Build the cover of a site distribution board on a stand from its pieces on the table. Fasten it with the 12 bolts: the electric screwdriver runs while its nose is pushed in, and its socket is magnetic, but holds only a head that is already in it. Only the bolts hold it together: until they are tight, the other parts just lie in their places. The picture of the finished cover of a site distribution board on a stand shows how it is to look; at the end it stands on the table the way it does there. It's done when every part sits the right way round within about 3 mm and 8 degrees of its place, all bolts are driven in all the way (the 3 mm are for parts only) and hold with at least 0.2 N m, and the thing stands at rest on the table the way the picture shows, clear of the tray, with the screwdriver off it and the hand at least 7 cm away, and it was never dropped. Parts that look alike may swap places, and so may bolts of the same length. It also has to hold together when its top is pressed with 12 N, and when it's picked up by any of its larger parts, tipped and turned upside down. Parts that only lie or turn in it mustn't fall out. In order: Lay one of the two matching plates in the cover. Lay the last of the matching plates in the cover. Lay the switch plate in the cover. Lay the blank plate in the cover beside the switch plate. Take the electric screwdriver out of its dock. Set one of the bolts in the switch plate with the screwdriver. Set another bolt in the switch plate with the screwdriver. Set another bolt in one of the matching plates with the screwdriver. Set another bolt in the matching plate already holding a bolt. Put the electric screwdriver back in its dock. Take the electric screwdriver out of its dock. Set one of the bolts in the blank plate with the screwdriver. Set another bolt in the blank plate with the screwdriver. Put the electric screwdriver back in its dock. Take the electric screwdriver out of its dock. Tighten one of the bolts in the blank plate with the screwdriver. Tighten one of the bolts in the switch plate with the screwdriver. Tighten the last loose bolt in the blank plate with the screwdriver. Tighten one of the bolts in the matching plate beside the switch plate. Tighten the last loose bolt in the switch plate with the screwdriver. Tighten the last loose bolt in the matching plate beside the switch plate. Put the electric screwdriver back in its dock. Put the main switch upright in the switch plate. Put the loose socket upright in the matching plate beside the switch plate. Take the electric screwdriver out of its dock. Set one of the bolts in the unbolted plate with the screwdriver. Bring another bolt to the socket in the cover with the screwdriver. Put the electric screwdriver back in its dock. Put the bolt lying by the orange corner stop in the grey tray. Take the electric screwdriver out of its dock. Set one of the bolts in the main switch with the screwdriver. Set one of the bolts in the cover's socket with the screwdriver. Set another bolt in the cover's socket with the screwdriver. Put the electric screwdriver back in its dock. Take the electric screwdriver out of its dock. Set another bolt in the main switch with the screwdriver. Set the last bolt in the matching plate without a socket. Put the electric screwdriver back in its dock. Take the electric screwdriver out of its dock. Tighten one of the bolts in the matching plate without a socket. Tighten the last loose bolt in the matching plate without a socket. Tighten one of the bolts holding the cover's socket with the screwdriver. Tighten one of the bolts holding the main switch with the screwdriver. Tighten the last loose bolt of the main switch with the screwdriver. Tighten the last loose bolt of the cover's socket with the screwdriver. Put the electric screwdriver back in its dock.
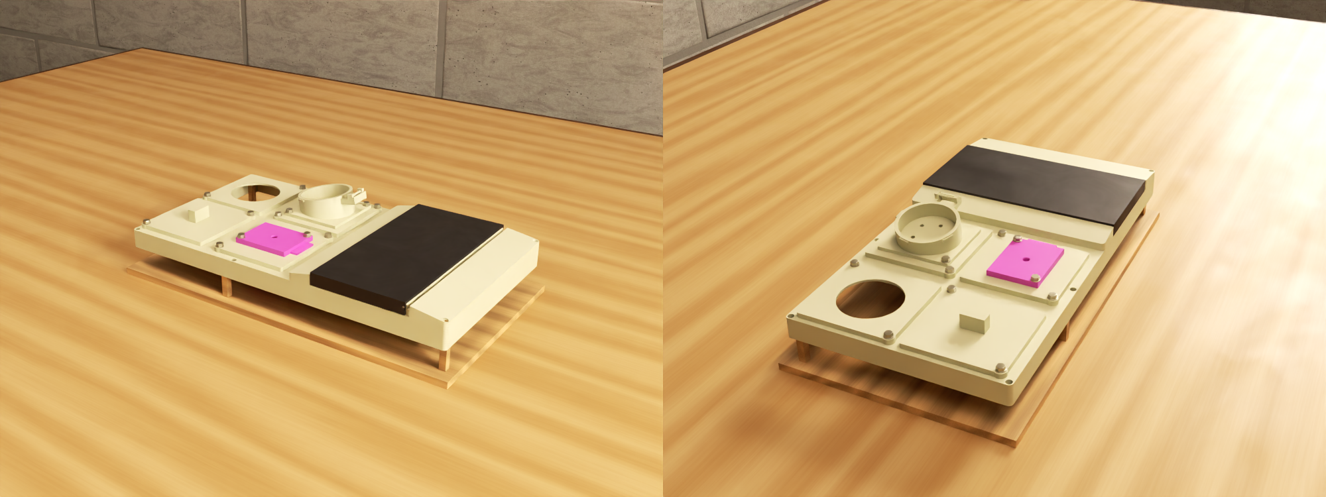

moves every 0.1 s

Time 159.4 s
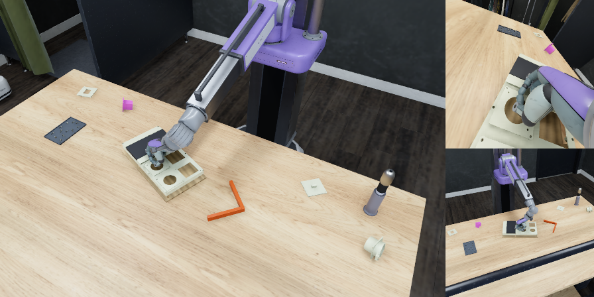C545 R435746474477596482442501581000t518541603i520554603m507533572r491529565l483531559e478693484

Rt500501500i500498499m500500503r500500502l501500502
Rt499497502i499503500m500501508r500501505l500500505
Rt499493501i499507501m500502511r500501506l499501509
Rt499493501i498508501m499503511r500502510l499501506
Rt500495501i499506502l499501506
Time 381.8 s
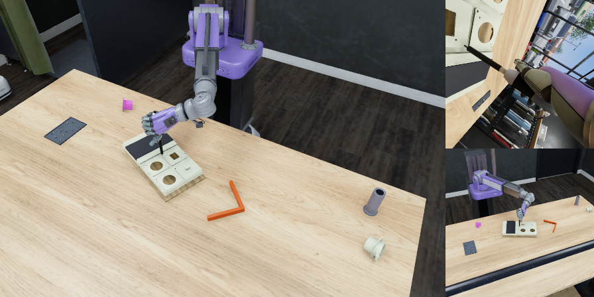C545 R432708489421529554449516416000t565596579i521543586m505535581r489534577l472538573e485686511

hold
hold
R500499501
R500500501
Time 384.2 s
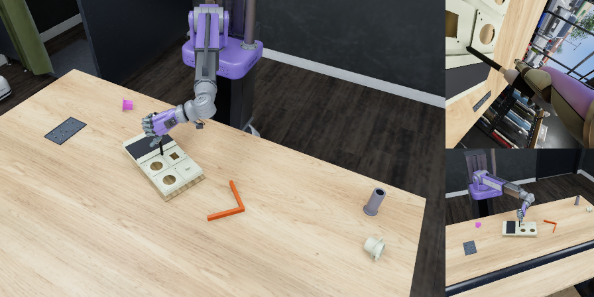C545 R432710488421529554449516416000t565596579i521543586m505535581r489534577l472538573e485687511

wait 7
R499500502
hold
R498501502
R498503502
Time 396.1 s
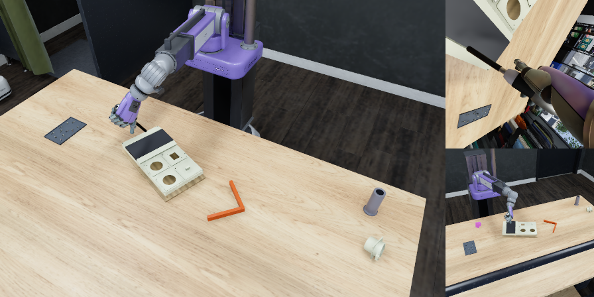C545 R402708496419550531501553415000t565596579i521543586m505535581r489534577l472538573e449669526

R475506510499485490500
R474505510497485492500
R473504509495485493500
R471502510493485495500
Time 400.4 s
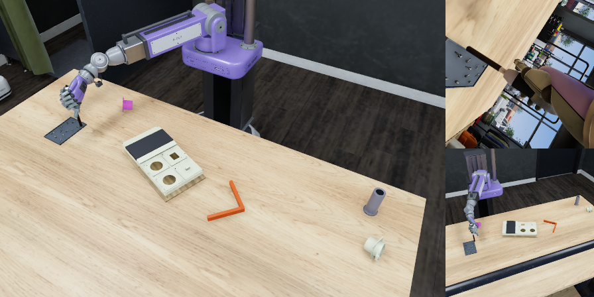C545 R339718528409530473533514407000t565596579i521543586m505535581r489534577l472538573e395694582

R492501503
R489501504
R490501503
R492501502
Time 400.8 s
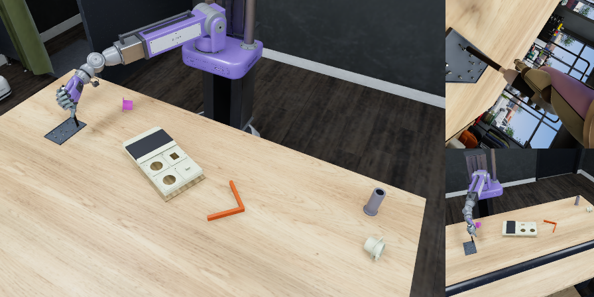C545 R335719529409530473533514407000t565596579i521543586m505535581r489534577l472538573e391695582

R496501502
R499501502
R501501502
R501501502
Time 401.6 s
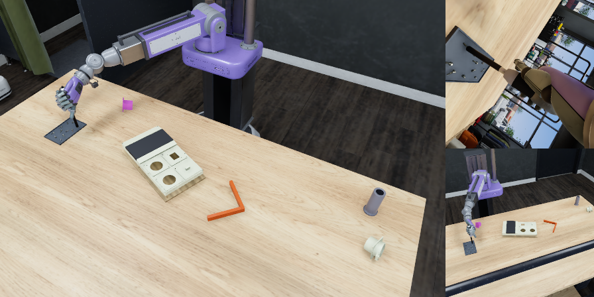C545 R334720529409530473533514407000t565596579i521543586m505535581r489534577l472538573e390696583

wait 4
R501499500
hold
hold
R500499501
hold
hold
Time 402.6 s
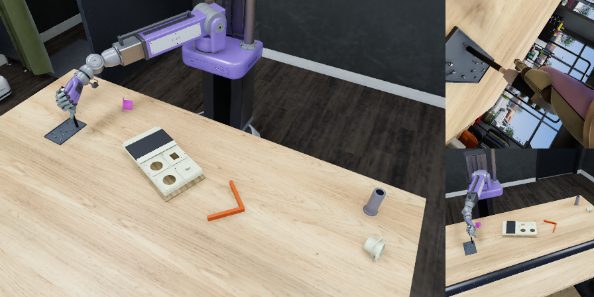C545 R334720529409530473533514407000t565596579i521543586m505535581r489534577l472538573e390696583

hold
hold
R501500501
hold
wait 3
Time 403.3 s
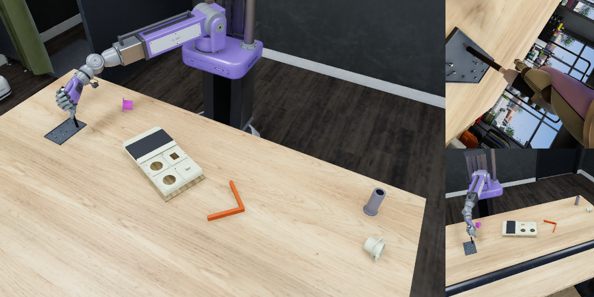C545 R334720529409530473533514407000t565596579i521543586m505535581r489534577l472538573e390696583

hold
R500500502501504500500
R499500506501511500500
R499500508500516500500
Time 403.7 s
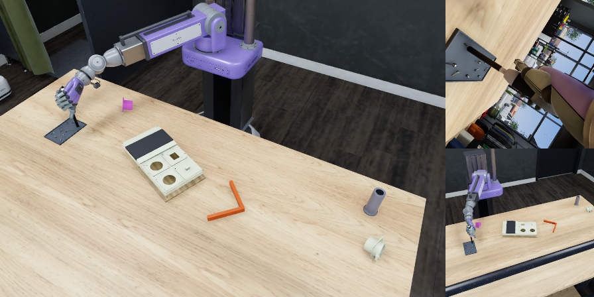C545 R333721531407531483523515404000t565596579i521543586m505535581r489533577l472538573e392696582

R500500508500517501500
R501500508500517501500
R502499508500517501500
R502499508500517500500
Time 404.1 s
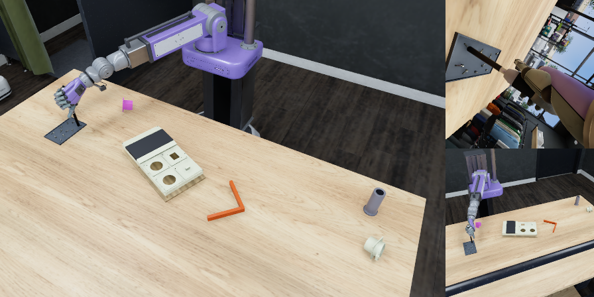C545 R334721536405531506498516401000t564596579i521543586m505535581r489533577l472538573e399696577

R502499509500517501500
R502499510500518501500
R502499510501518501500
R502499509501518501500
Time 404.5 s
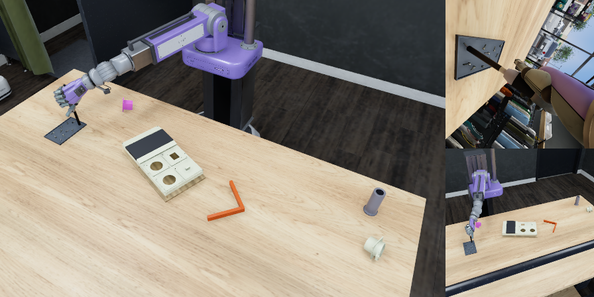C545 R334720540410531530474516405000t565596579i521543586m505535581r489533577l472538573e403696570

R503500509500518501500
R504500509500518501500
R505500509501518501500
R505500508501519501500
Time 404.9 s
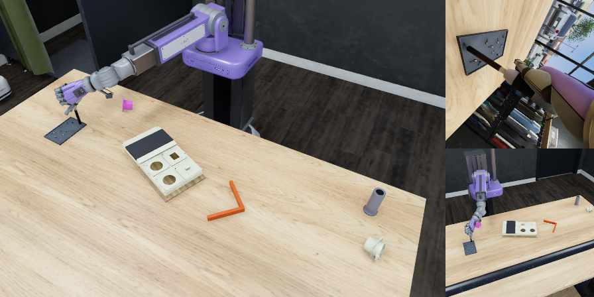C545 R336720545420530552450516415000t565596579i521543586m505535581r489533577l472538573e406696563

R505500508500519500500
R505500507500516500500
R505500505
R505500503
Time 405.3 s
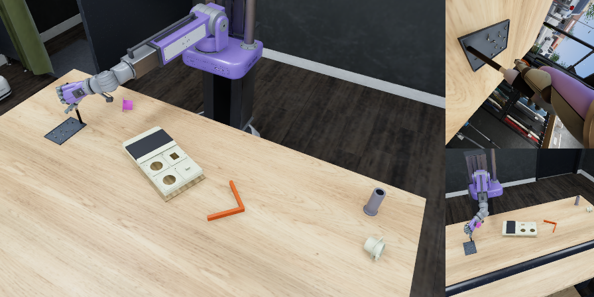C545 R339720548431530565436515425000t565596579i521543586m505535581r489533577l472538573e406696556

R505500502501501500500
R504500501
R504500500l500499498
R504499500
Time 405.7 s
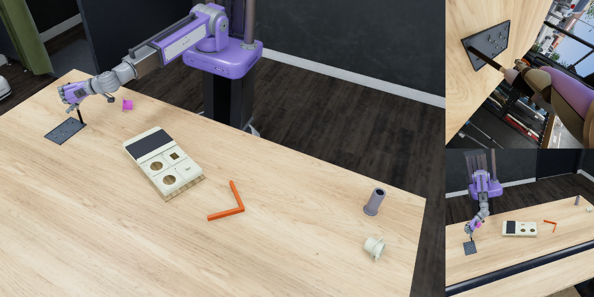C545 R340720548431530566435515425000t564596579i521543586m505535581r489533577l472538572e408696556

hold
R501498500
R500496500
R501495501
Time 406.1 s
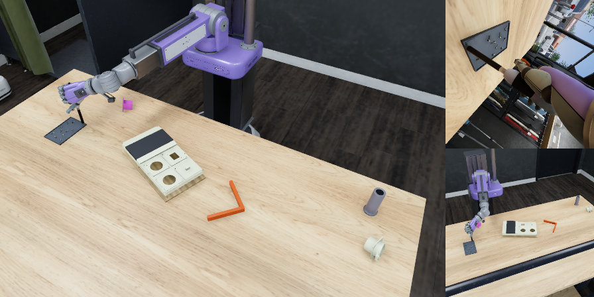C545 R341720548431529566435516425000t565596579i521543586m505535581r489533577l472538572e408696555

R501494501
R499495501500499499500
R496497501499498497500
R492499503497496494500
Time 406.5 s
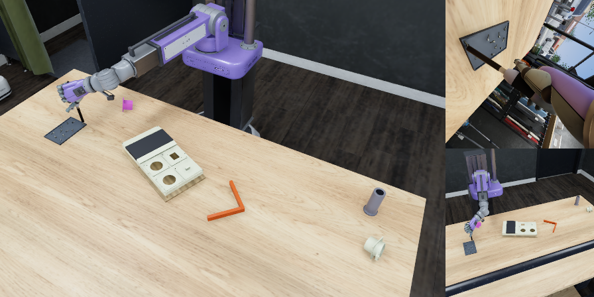C545 R340719548430532565437517424000t565596579i521543586m505535581r489533577l472538572e407694556

R487501505495494490500
R483502505494493488500
R482504504493492486500
R481505503493491486500
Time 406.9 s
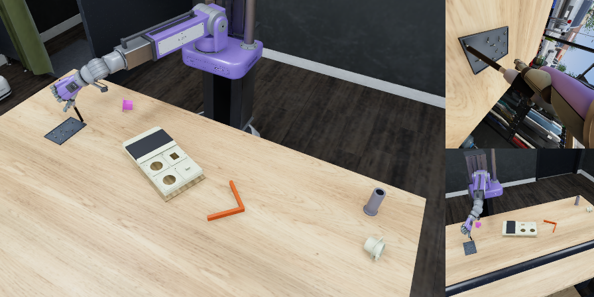C545 R333721549432549554449521416000t565596579i521543586m505535581r489533577l472538572e399688563

R481507503493491486500
R482509503493492486500
R482510502493492485500
R483511501493491485500
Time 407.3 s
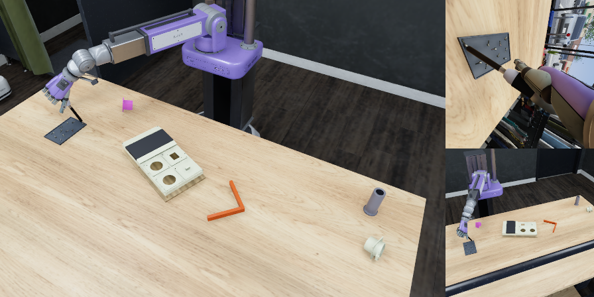C545 R325727549438567540465522409000t565596579i521543586m505535581r489533577l472538572e385685569

R484512500493491485500
R485513500493492485500
R486513499493492486500
R486514498493491486500
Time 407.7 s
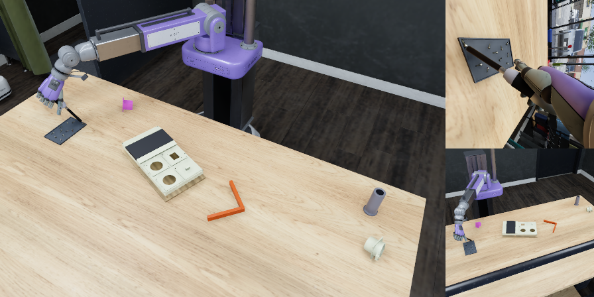C545 R319733547449582526481519404000t565596579i521543586m505535581r489533577l472538572e370685575

R487514497493491485500
R489515497493492485500
R490516496493492485500
R490517496493492485500
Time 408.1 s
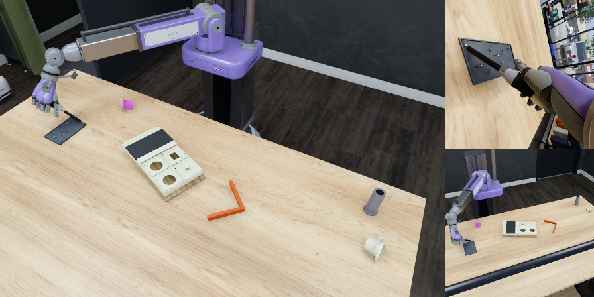C545 R314740545465593512496511401000t565596579i521543586m505535581r489533577l472538572e354689578

R491518494493492486500
R493517495494493488500
R496512496496494491500
R498507498498496494500
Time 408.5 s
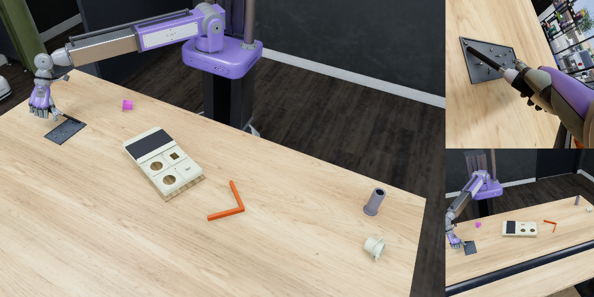C545 R312747542479598502507504400000t565596579i521543586m505535581r489533577l472538572e341695580

R500502499499499497500
hold
R501498501
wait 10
R501499500500500499500
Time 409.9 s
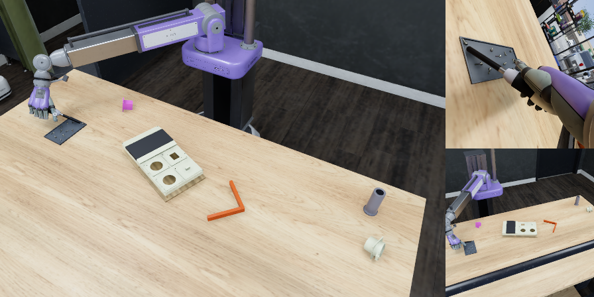C545 R312748542480598502507503400000t565596579i521543586m505535581r489533577l472538572e339696580

R502500499
R503500499
R505501500
R505500500
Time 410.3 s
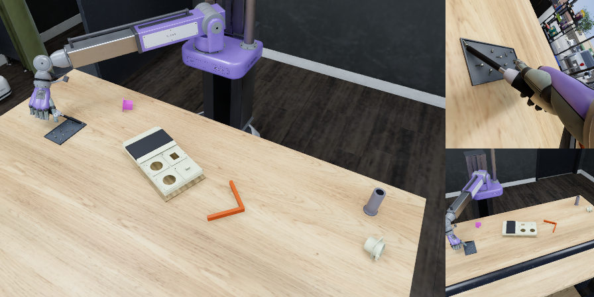C545 R313749542481598502507503400000t565596579i521543586m505535581r489533577l472538572e340697580

R504499500
R503499500
R503500501500500500500
R503502504500503499500
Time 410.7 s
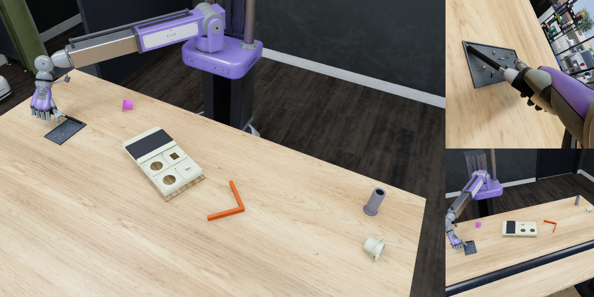C545 R314749542482598502507503400000t565596579i521543586m505535581r489533577l472538572e341697579

R502505508500506497500
R502508510499508496500
R503511510499509495500
R504512509499508494500i500498496
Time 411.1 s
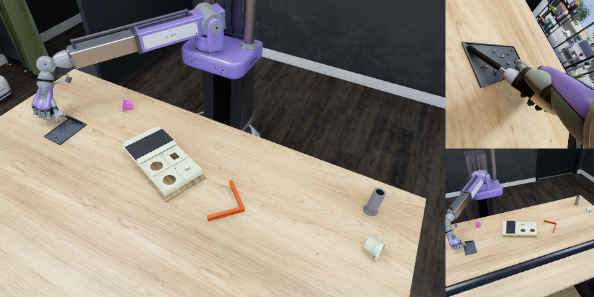C545 R315752545490599502496502400000t565596579i521543586m505534580r489533577l472538572e340700583

R504511506499506495500
R503509503499503497500
R503507501499501498500i500498496
R504505500500500499500
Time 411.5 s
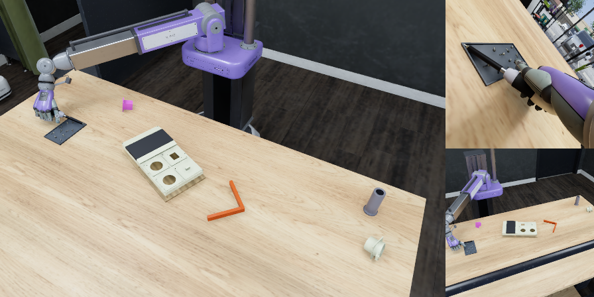C545 R315756547499600500490500400000t565596579i521542585m505534580r489533577l472538572e338703585

R504504500500500500500
R504504499500500501500
R503504500500499501500
R503502500
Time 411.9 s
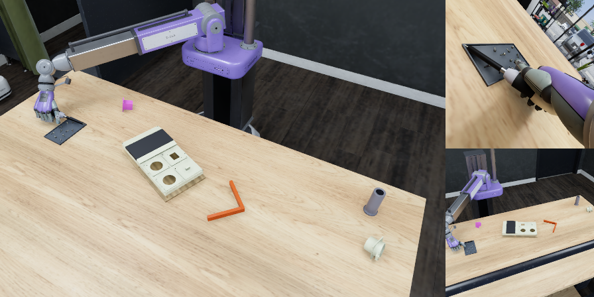C545 R316757547503600499490499400000t565596579i521542586m505534580r489533577l472538572e337705586

R503500500501500503500
hold
R503500499
hold
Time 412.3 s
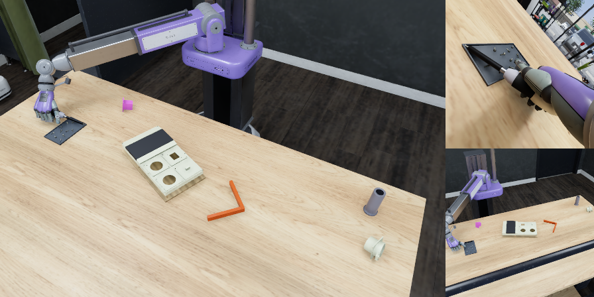C545 R316757547503600499490499401000t565596578i521542586m505534580r489533577l472538572e337705586

Ri500498495
hold
R502498500501499504500
R500494500501499505500
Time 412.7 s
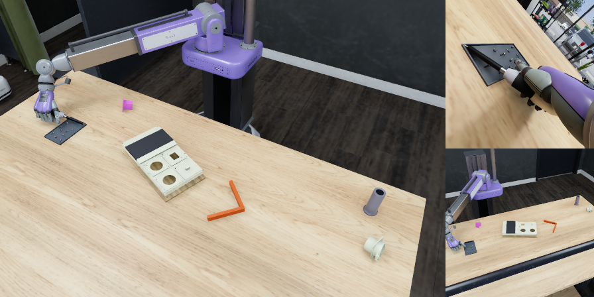C545 R316757547503600499490500400000t565596578i521542586m505534580r489533577l472538572e337704586

R499491499502499506500
R500490499502500506500
R498489499501499506500
R496488498501498506500
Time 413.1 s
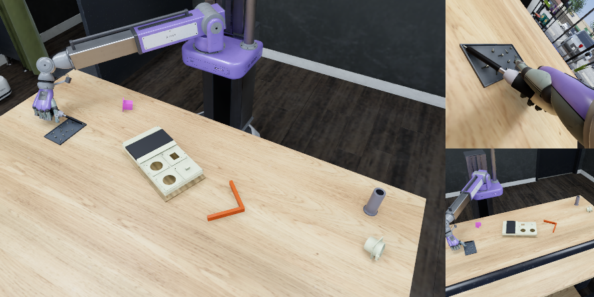C545 R315754547496600501491501400000t565596579i521542586m505534580r489533577l472538572e339701584

R494484497502497507500
R494478495502495510500
R495478495502494510500
R497482497501496507500
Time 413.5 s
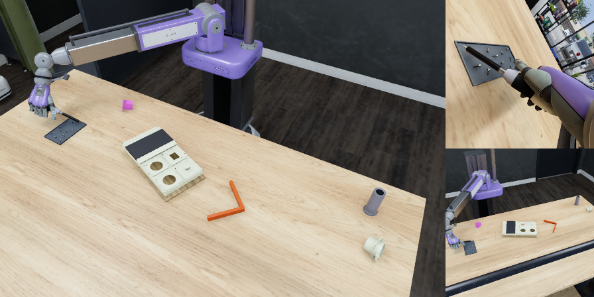C545 R312746545483599503497503400000t565596579i521542586m505534580r489533577l472538572e340694582

R499488499501498504500
hold
hold
hold
hold
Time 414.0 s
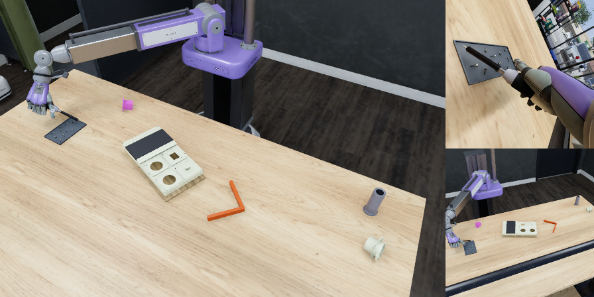C545 R311744544480598504499504400000t565596579i521542586m505534580r489533577l472538572e341692581

hold
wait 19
R501496500
R501494500
R503490498
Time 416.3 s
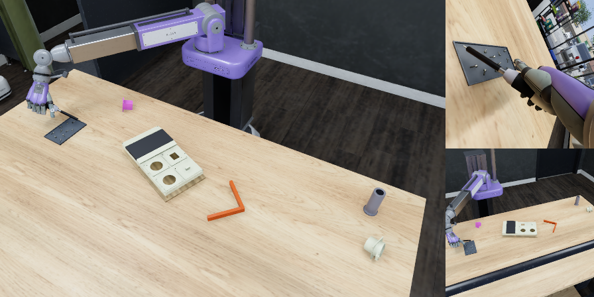C545 R311743544480598504499504400000t565596579i521542586m505534580r489533577l472538572e341692581

R508486494501499501500
R514481488503499502500
R520477482504499503500
R526475476505498504500
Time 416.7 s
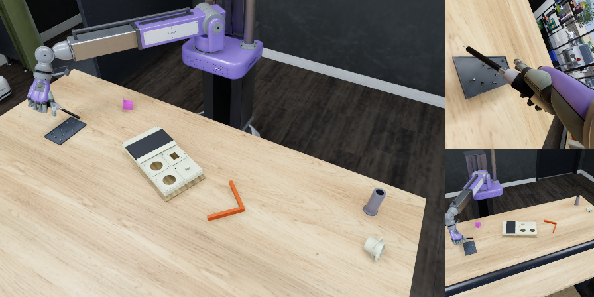C545 R318735538476597508500508400000t565596579i521542586m505534580r489533577l472538572e347685576

R532473472506498505500
R536474470507498506500
R538476469506497507500
R540477469506497507500
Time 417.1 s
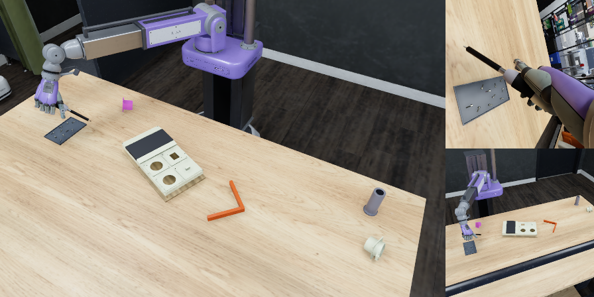C545 R332725525466593516503518402000t565596579i521542586m505534580r489533577l472538572e363676561

R541478470505497507500
R543480470504496508500
R543481472504496509500
R544483472504496509500
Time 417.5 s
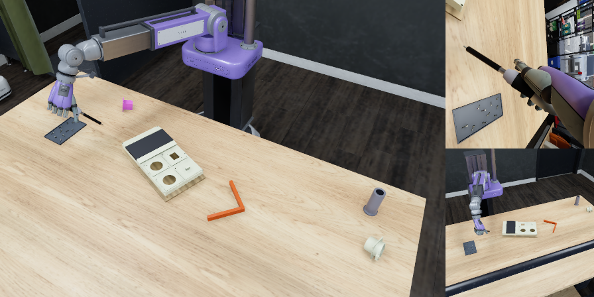C545 R350717513454586520505526403000t565596579i521542586m505534580r489533577l472538572e383669548

R544487472503496510500
R545489473502496510500
R546490475501496510500
R547489477500495510500
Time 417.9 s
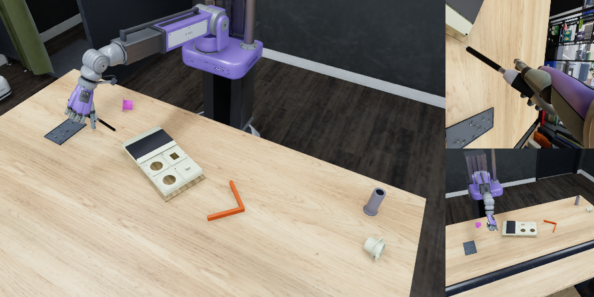C545 R369713501440577520507529405000t565596579i521542586m505534580r489533577l472538572e406667538

R547488478499494511500
R549488479499494511500
R549489481498494510500
R550490482498494510500
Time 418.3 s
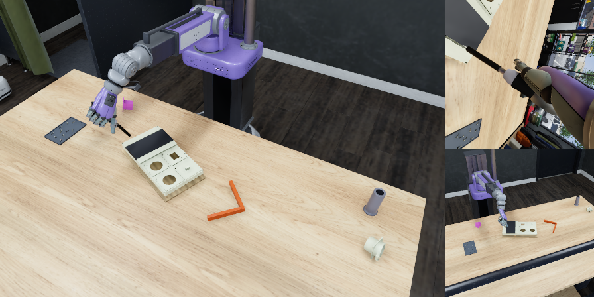C545 R389708491426566512510529405000t565596579i521542586m505534580r489533577l472538572e428668534

R551491483497493510500
R551492485496493510500
R551492487495493510500
R551492489495492510500
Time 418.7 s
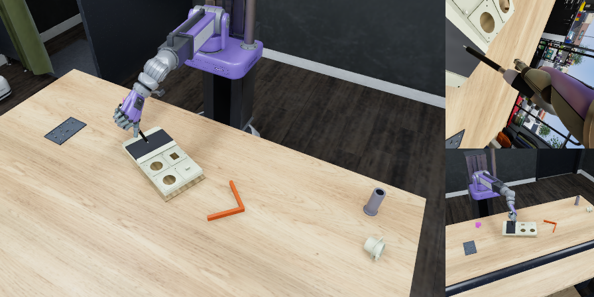C545 R410704484416554501515525404000t566596579i521542586m505534580r489533577l472538572e450670533

R551492491495492509500
R550493493495492508500
R550493495494492508500
R550495496494492508500
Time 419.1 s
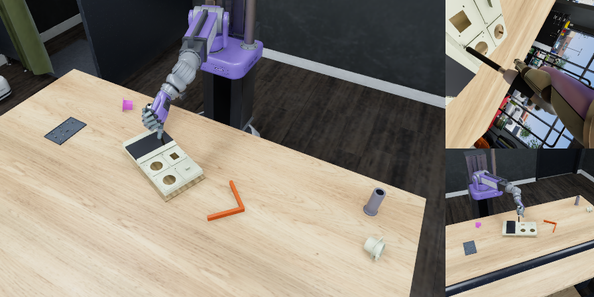C545 R432701480410541487523520405000t566596579i521542586m505534580r489533577l472538572e470674537

R550497496494492507500
R546501496495493506500
R541505495496494504500
R532508495497495503500
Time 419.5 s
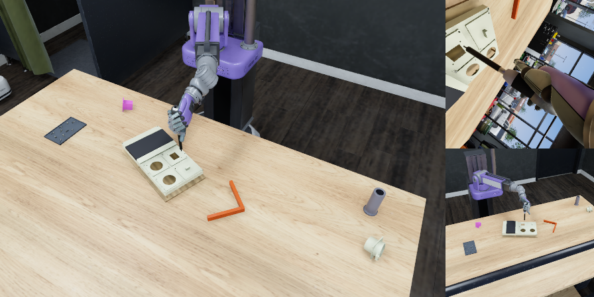C545 R451703477409532475531516406000t566596579i521542586m505534580r489533577l472538572e485680540

R523510496
R513510498499499500500
R506506499
R502502500
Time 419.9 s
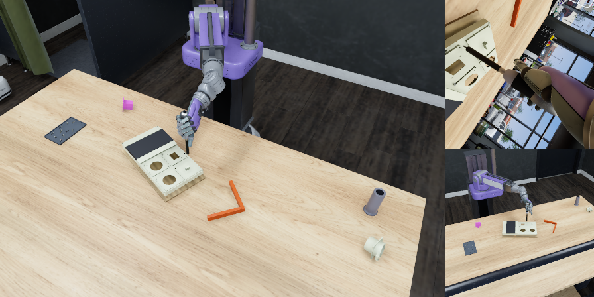C545 R456706476408530473532515406000t566596579i521542586m505534580r489533577l472538572e491684540

hold
hold
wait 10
R498499501
R496499502
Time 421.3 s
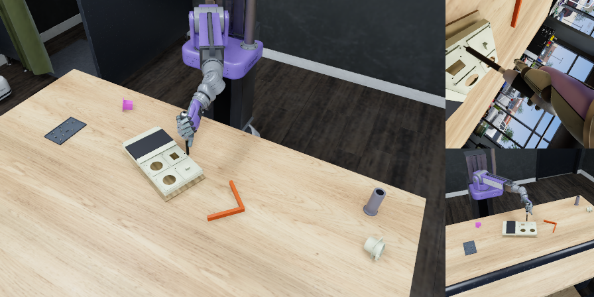C545 R456707476409531473532515407000t566596579i521542586m505534580r489533577l472538572e491684540

R494499502
R493499503
R494499503
R497500502
